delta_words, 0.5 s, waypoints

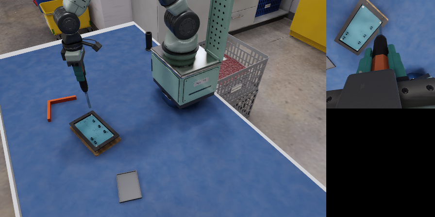R -320 593 812, -1 100 0, -9 0 100, 27. Camera 1602, 0 69 72, 100 0 0

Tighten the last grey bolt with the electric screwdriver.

R down 7 away 1 tipaway 0 close 27
